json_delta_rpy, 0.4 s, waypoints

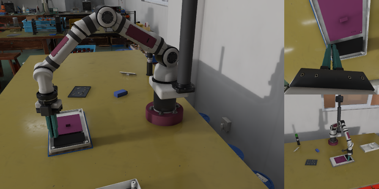R 467 98 798, 0 0 -100, -97 26 0, 5. Camera 314 918 1303, -20 -89 -41, -97 22 0

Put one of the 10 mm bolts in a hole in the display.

{"arm": {"position": {"x": -1.1, "y": 0.4, "z": -2.0}, "rotation": {"roll": -0.4, "pitch": -0.4, "yaw": 34.4}, "grip": 0.00}}
